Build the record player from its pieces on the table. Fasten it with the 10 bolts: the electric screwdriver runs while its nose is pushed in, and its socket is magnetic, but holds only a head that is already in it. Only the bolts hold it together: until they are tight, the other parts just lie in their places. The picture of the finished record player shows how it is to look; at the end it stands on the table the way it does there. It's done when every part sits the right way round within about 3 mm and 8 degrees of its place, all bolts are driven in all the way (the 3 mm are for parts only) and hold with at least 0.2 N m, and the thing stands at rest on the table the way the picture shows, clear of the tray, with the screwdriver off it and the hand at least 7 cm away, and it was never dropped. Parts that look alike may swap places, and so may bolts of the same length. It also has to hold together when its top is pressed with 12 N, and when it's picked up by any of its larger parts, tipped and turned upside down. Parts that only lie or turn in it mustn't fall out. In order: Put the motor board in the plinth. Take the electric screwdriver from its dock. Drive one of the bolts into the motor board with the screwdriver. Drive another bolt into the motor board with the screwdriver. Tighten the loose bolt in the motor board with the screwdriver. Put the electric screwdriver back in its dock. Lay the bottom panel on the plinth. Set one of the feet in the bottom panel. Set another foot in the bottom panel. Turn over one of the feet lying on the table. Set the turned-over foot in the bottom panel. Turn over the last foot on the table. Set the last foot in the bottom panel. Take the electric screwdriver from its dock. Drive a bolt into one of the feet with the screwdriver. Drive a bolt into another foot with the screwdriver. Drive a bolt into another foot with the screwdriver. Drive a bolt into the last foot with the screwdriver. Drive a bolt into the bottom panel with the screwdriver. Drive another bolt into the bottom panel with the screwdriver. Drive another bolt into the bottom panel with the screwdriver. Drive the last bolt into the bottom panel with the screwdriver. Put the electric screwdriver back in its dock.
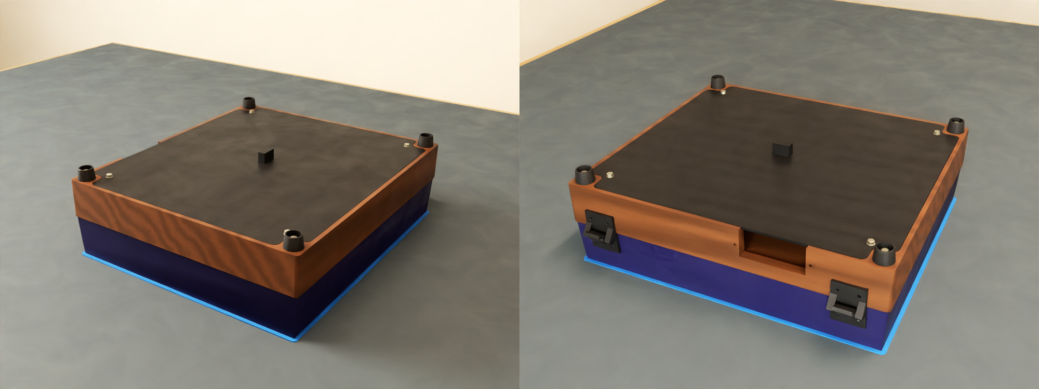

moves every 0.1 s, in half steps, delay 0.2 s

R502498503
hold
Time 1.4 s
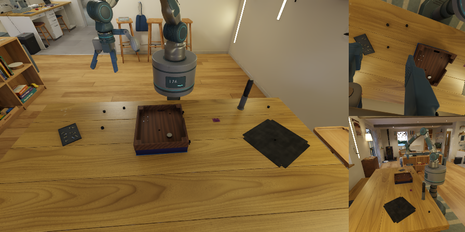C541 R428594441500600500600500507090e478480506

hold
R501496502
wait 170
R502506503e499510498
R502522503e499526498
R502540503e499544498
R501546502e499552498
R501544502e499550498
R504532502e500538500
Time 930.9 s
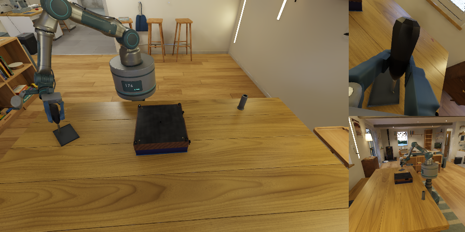C541 R351643399545548424422479441031e359533485

R487494520500472487500
R486494518501472484500
R483494518501472484500
R481496515502472483500
R483494513503474485500
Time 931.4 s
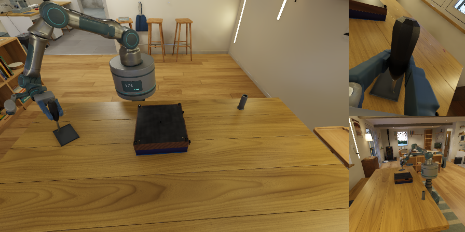C541 R348642404567543440439487422031e352545484

R483496511502476486500
R484496509501482489500
R486496508501488492500
R488496507
R489496506500498500500
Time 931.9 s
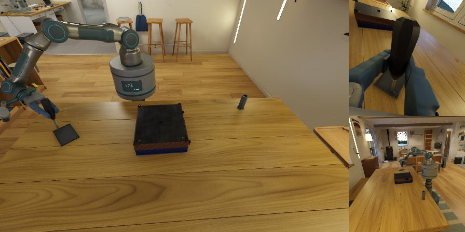C541 R343641407583535457455496411031e347561483

R491496502
R493496498
R494498495
hold
R499496498
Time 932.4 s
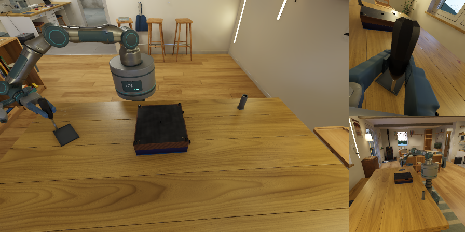C541 R340641407584535458457497410031e346563483

R500496500
hold
hold
hold
hold
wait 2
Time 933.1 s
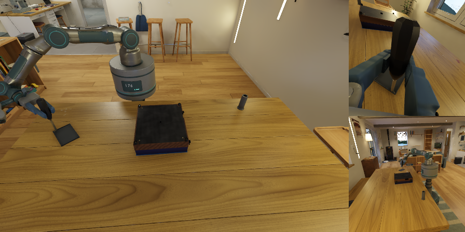C541 R339641406584535458457496410031e346564483

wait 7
R502494503
R504492505
R505488504
R504484505498500501500
R506484508494502502500
R509484516489504506500
R514480525483504511500
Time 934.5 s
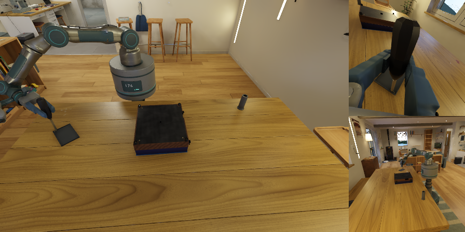C541 R340639407584535458456495410031e347561483

R520476530477506515500
R527480532475508519500
R532486531474508522500
R533490530475506524500
R535498526478506527500
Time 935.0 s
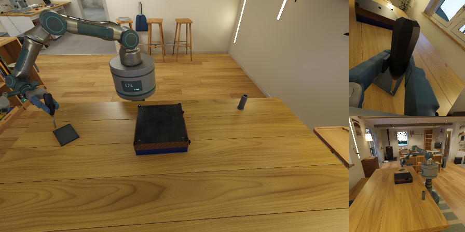C541 R344636413576536446453473416031e349543489

R538504524480506530500
R540510520483506531500
R542516516487504533500
R541522514490504533500
R540528512492502536500
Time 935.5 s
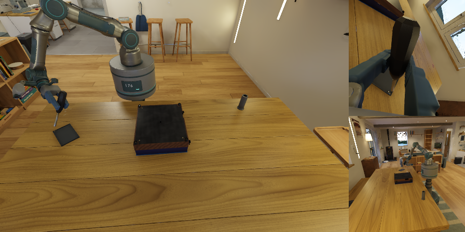C541 R353638418562542434459446427031e355530492

R536534510495500536500
R536538508501498537500
R533540507504496538500
R529544508508494537500
R524548509508492534500
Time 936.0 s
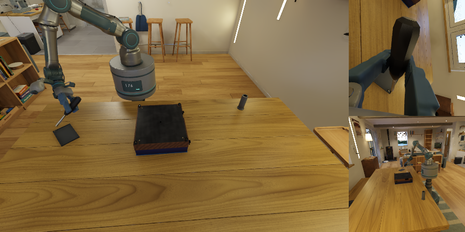C541 R363647420546556431478432430031e363523490

R519546508510492530500
R514540509510492523500
R510528507507494515500
R504518505504496509500
R502510503
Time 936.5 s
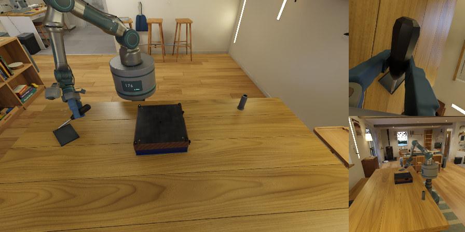C541 R368659421534571438501434425031e368524484

hold
hold
R501496502
hold
R501496502
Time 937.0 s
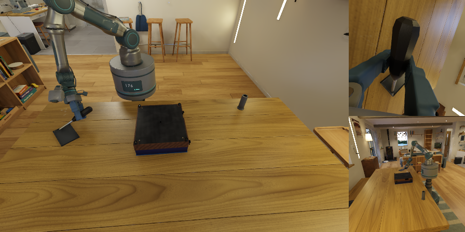C541 R368662421532573440504435424031e368525483

hold
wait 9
R497496500
R492496499
R489496499
R490496497
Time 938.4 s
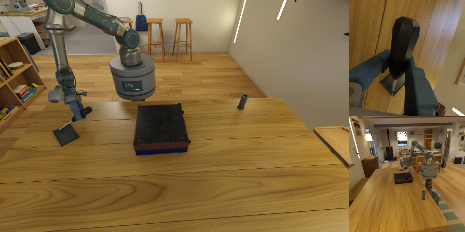C541 R367662421532573440504435424031e367525483

R492496496
R492498496
R492498499
R493498498
R496496498
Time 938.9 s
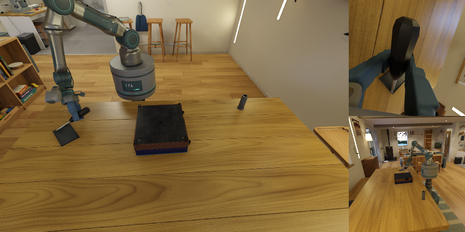C541 R364662420532573439504435424031e366526484

R497496500
R497496500
hold
hold
hold
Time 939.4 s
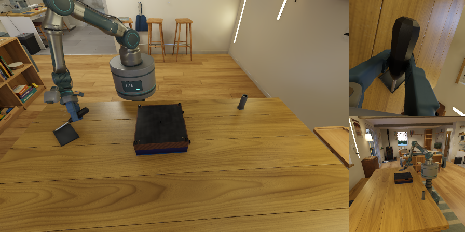C541 R364662419532573440504435424031e366526484

hold
R498498501503498500500
R500502503513492507500
R504504505525486513500
R504506505533484517500
R499506506533484517500
R500506507532482518500
R500506507532484518500
